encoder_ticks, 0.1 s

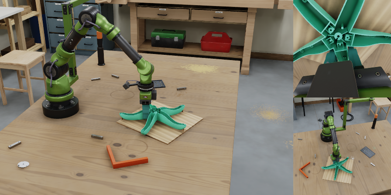R joints 6 33 6 105 -19 50 -21, 421 -4 37, 0 0 -100, 20 -98 0, 31. Camera 788 -1380 809, -23 87 -44, 97 25 -1
2111,2418,2121,3239,1837,2621,1809,31

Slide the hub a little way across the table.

2114,2391,2123,3286,1844,2599,1816,0
